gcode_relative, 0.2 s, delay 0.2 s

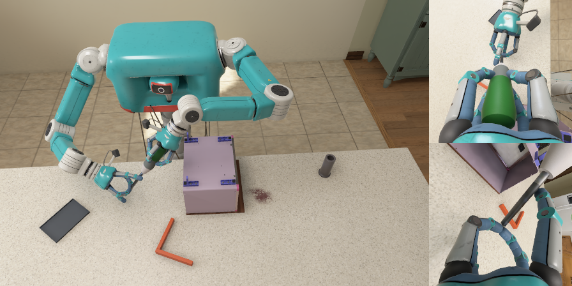R 504 -118 116, 23 82 -51, 97 -18 15, 0, tips 0 -5 111, 75 0 122, 0 6 111, -76 0 122. L 471 -23 244, 22 -59 -78, -71 -64 29, 27, tips 0 23 122, 21 0 123, 0 -18 122, -21 0 122. Base. Camera 1139 148 1088, -65 2 -76, 5 100 -1

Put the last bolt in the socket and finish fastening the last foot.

T1 G91 G1 X-2.0 Y0.0 Z-0.1 A0.0 B0.0 C0.0 S0.1
T2 G91 G1 X0.0 Y0.0 Z0.0 A0.0 B0.0 C0.0 S12.4
